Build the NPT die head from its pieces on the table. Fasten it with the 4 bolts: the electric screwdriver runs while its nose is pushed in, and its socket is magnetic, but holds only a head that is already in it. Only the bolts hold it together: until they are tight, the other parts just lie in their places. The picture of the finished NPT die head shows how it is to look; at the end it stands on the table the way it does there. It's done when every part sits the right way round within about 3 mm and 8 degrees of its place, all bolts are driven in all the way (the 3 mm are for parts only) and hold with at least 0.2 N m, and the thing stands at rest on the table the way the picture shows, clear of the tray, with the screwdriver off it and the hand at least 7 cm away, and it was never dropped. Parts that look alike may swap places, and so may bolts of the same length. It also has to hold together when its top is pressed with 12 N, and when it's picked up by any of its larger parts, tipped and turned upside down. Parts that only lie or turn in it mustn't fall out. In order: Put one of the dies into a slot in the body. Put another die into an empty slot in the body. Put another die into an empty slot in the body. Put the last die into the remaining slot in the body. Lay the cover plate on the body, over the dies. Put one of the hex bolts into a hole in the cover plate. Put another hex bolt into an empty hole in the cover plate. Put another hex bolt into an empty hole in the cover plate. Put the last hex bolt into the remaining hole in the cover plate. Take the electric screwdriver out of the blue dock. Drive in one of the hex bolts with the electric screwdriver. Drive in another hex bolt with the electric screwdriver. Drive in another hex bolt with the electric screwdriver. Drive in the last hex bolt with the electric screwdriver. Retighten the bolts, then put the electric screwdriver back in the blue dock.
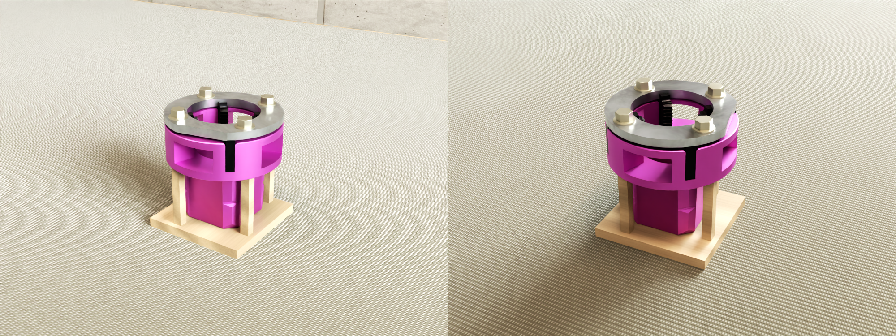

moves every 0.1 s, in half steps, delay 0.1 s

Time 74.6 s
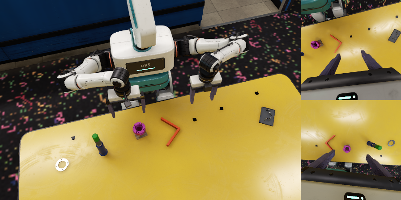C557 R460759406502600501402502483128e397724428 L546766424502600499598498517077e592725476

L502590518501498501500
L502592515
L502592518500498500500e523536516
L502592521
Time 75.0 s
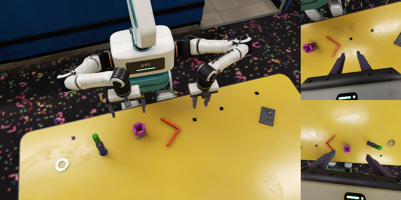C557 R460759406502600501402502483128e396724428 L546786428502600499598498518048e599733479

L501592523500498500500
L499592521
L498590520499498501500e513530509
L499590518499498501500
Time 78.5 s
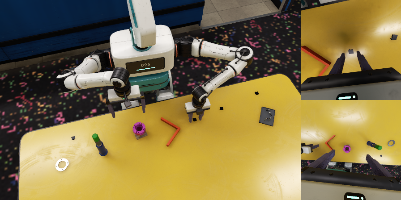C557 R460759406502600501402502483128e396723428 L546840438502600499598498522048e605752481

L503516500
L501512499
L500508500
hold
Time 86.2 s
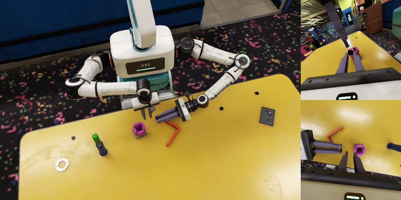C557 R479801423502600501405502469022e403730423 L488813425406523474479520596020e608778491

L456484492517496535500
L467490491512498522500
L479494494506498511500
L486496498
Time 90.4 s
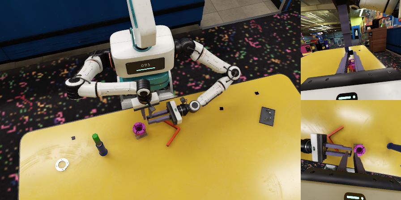C557 R479801424502600501405502469022e403730423 L477809422404501472472500596020e600798490

R501520501
R501518501500498500500
R501514501
R500510500
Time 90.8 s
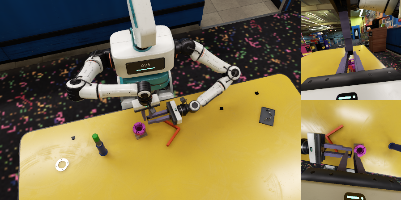C557 R479805424501600502405502469022e404732422 L477809422404501472472500596020e600798490

R500508500
hold
hold
hold
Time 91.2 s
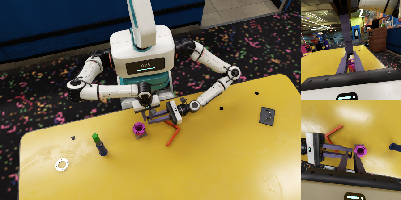C557 R479807424501600502405502468022e404733421 L477809422404501472472500596020e600798490

hold
hold
hold
hold
R500500500500500500478
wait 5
L500500500
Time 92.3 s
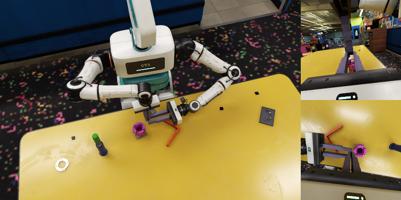C557 R479807424501600502405501468004e404733421 L477809422404501472472500596020e600798490

hold
hold
hold
hold
R500500500
hold
hold
L499500499500500500514
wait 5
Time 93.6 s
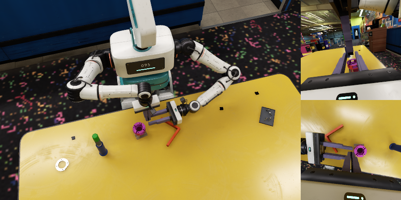C557 R479807424501600502405502468004e404733421 L477809422404501472472500596034e600798490

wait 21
R496500499 L506498503
R490500496 L514494505500500500505
R483504495500508500500 L529492510501500496500e517482523
R477508498500518500500 L546494515502500489500e527466536
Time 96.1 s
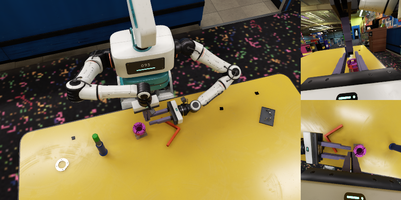C557 R478807424501600502405502468004e403733422 L479808423404501472472500596034e601797491

R472514504500532500500 L563500520502500480500e533446547
R469522510501546501500 L580508525503502470497e536430555
R475528512501556501500 L590516529504502463500
R479534514503558500500e485498505 L592520530504502460500
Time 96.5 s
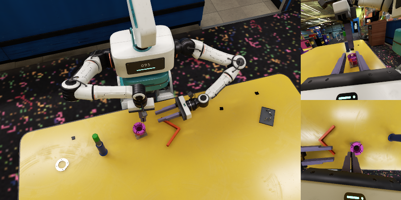C557 R472810424502600502400502492004e397733423 L493809427405517473473502596039e608785501

R486534512501550499500 L593520532505504459500
R492532509500536500500 L596520532507504457500
R495528506501520501500 L596522529507504457500
R496522502500508500500 L593524526507506457500
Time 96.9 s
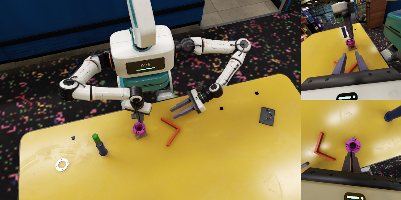C557 R469818427502600502404502529004e395734423 L514813434415547475475507597036e612768514

R499514499 L596524526507506457500
R501508499500500500500 L602526528507506457500
R503506500 L603526530508508459500
L603522527508508459500
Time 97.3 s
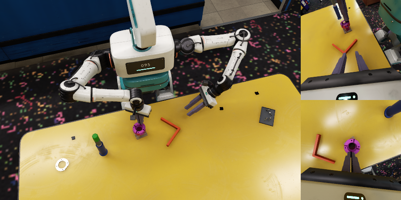C557 R469821427502600503406502533004e395735422 L536819440434573481482510598036e611760523

L602518528510508457500
L602516531510508457500
L603516533510508457500
L605518534511508459500
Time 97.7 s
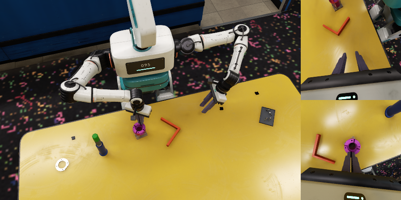C557 R469822427502600503406501533004e395735422 L559824446460591489490508599036e610756527

L599518531511508461500
L592520527511508461500
L577524522509508467500
L559532519508506477500
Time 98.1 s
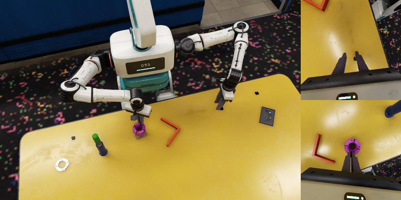C557 R469822427502600502406501533004e395735422 L581828453489599497497502600036e610754529

L539536514506504484500
L517536508502502491500
L504528504
L503520503
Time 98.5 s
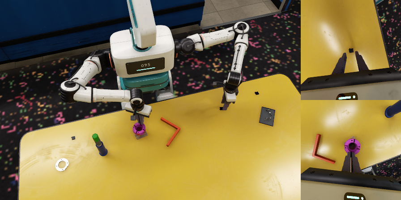C557 R469822427502600502406501533004e395735422 L590835456501600501500499600036e610754528

L503512500
Le501508501
hold
hold
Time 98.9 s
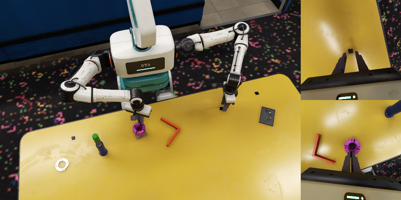C557 R469822427502600502406501533004e395735422 L591838457501600501500499600036e610754528

hold
hold
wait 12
R501500499
R501502499
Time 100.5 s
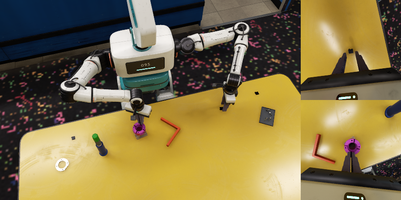C557 R469822427502600502406501533004e395735422 L591838457501600501500499600036e610755528

hold
R499502499
R499502499
R500504497
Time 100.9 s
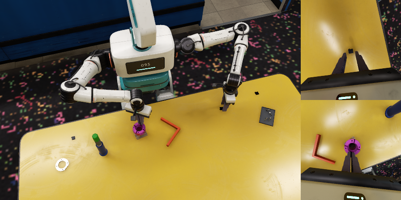C557 R469822426502600502406501533004e395735422 L591838457501600501500499600036e610755528

R500504500
hold
hold
R500502500
R500504500
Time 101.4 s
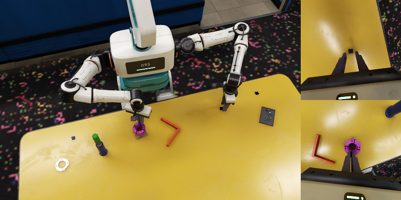C557 R469823426502600502406501533004e395736422 L591838457501600501500499600036e610755528

R500506500
R500508500
R500508500
R500508500
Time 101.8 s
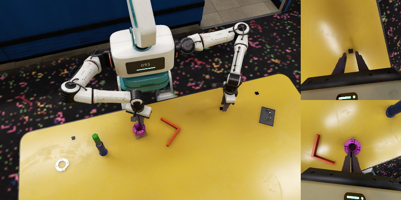C557 R469824426502600502406501533004e396736422 L591838457501600501500499600036e610755528

R499508501
R499506501
hold
hold
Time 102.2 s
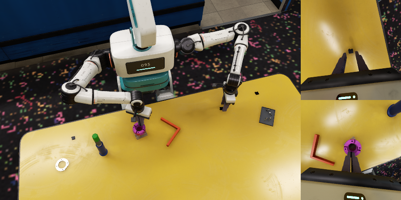C557 R469826427502600502406502533004e396737421 L591838457501600501500499600036e610755528

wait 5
R500500500500500500515
R500500500500500500508
hold
hold
hold
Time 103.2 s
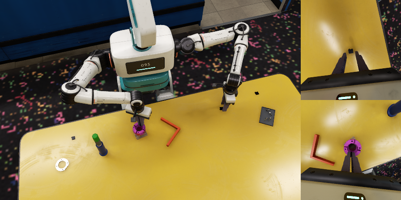C557 R469826427503600502406502533013e396737421 L591838457501600501500499600036e610755528

hold
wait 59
L500504500
L501510501
L500514503
